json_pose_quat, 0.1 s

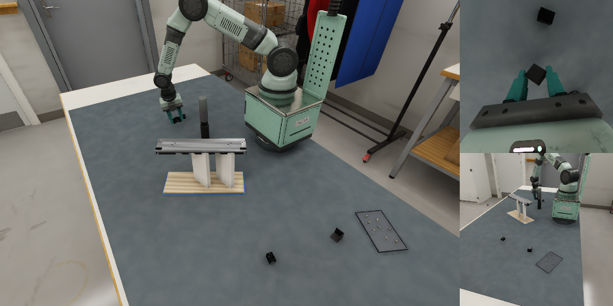R 348 -339 818, -14 -2 -99, -95 27 13, 39. Camera 703 676 1482, -42 -64 -65, -84 55 0
{"arm": {"position": [0.348, -0.339, 0.818], "rotation": [0.062, 0.603, -0.795, -0.037], "gripper": 0.039}}

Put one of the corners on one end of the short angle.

{"arm": {"position": [0.354, -0.336, 0.831], "rotation": [0.162, 0.529, -0.832, -0.052], "gripper": 0.029}}
